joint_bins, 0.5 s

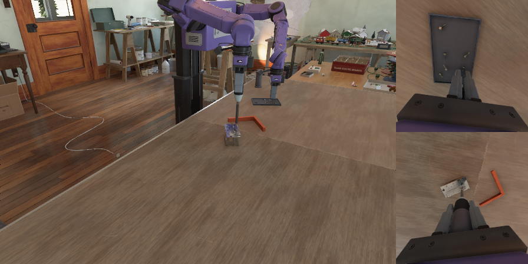R joints 143 65 19 83 -42 -87 6, 496 -524 214, 0 0 -100, -36 93 0, 34. L joints 97 -1 49 80 -55 -61 112, 472 -24 31, -1 0 -100, -41 91 0, 8. Torso joints 767. Base. Camera 920 -1443 524, -50 74 -45, 83 55 0

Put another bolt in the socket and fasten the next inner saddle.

127 128 128 128 127 129 128 2 122 126 126 124 123 133 124 25 129 128 128 128
